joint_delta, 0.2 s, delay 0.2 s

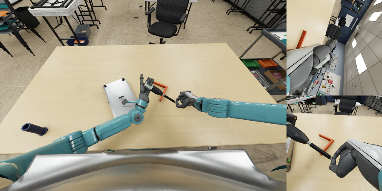R joints 64 69 -101 127 13 -41 125, 398 -196 853, 3 59 -81, 94 -29 -18, 0, tips 18 39 106, 19 51 108, 6 45 62. L joints 27 10 -67 82 72 43 106, 483 -60 990, 38 -48 79, -86 13 49, 0, tips 66 -94 80, 22 -43 78, 5 -40 76. Torso joints 327. Base. Head -1 58. Camera 131 -1 1368, 53 -1 -85, -2 -100 0

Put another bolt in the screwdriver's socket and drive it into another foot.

R616493420452727584358500t502509496i502490492m500499501 L498498503505504498495500t498499500i501499495m500498494 T499
